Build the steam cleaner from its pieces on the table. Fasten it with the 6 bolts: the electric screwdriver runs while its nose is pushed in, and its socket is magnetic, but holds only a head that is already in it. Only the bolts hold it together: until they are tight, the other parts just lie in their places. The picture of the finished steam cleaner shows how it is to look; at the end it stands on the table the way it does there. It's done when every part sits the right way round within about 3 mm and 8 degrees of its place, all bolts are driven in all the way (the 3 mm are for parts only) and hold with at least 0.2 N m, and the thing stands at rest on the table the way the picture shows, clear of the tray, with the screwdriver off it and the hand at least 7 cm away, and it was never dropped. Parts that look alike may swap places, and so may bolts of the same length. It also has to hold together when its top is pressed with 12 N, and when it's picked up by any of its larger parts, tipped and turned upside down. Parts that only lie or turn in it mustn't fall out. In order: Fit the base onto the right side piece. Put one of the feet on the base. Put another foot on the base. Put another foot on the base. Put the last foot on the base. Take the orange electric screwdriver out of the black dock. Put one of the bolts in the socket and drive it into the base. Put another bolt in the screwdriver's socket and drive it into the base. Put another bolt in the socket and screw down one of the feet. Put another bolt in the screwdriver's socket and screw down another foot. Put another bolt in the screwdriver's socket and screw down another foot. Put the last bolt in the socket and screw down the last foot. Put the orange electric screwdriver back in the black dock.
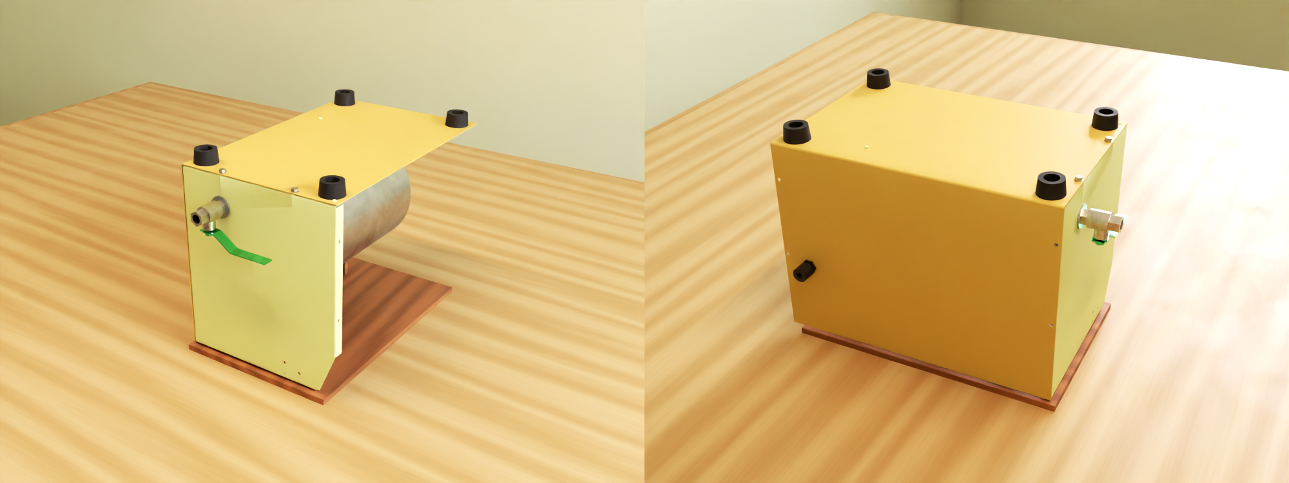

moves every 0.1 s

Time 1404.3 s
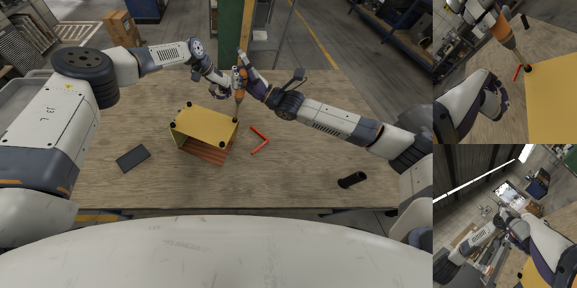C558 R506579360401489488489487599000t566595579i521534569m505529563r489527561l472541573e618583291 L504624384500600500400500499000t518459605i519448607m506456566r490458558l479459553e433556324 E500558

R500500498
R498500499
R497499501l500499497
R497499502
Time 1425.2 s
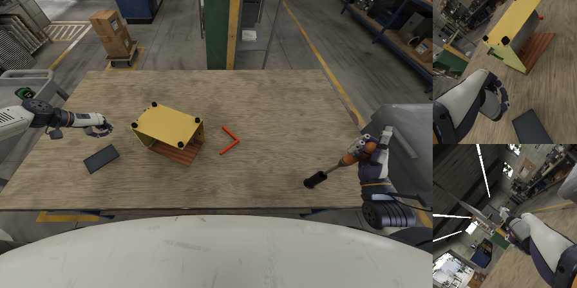C558 R598598319440488579580486559000t566595579i521533569m505529562r489527560l472540572e599605187 L378646351500600499423500436000t518459605i519448607m506456566r490458558l479459553e364559268 E500558

hold
L500500500
hold
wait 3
R500500500
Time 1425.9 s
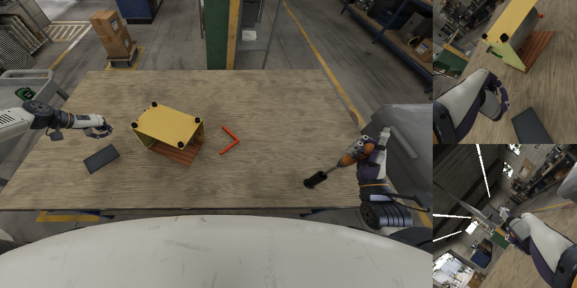C558 R598600320440488579580486559000t566595579i521533569m505529562r489527560l472540572e599605187 L377648351500600499423499436000t518459605i519448607m506456566r490458558l479459553e364560269 E500558

R500502500
R500505500
R500506500
R500505500
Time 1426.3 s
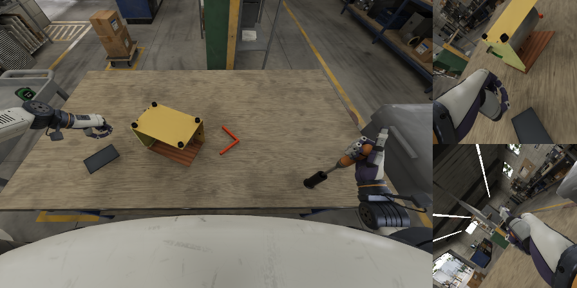C558 R598602320440488579580487559000t566595579i521533569m505529562r489527560l472540572e599605187 L377648351500600499423499436000t518459605i519448607m506456566r490458558l479459553e364560269 E500558

R499504500
R499505500
R500505500
R500502500
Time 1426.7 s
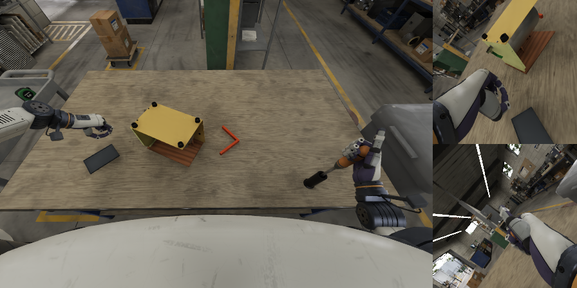C558 R598604320440488579580486559000t566595579i521533569m505529562r489527560l472540572e598606187 L377648351500600499423499436000t518459605i519448607m506456566r490458558l479459553e364560269 E500558

hold
hold
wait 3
R500500500
R500507500
